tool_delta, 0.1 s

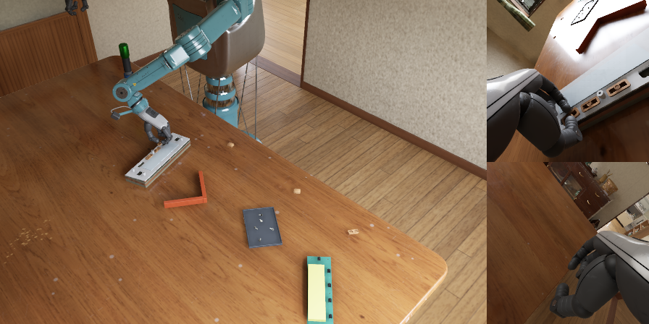R -690 782 1895, 0 100 0, -54 0 -84, 15, tips 17 26 107, 17 68 108, 6 43 74. L -298 1014 1311, 8 100 -5, -94 10 32, 2, tips 18 -33 107, 19 -57 107, 7 -45 66. Base. Camera 1044, -1 64 77, 100 1 0

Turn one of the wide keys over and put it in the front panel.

R500500500500500500501t500500500i500501500m500500500 L500500500500500500498t499498499i501503499m500500500
